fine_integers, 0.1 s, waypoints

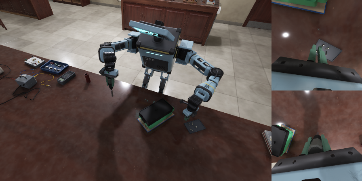R 650 -186 306, 20 2 -98, 11 -99 0, 29. L 568 411 97, 1 0 -100, -81 59 0, 8. Base. Camera 1268 261 1009, -65 -26 -72, -38 92 1
65035,-18632,30590,-31064,-1635,-3232,2902,56797,41096,9707,-14226,27936,-24,820,0,0,0

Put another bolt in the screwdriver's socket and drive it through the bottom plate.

65048,-18679,30444,-31072,-1626,-3206,1901,56406,44076,8217,-8506,30209,7,910,59,14,0
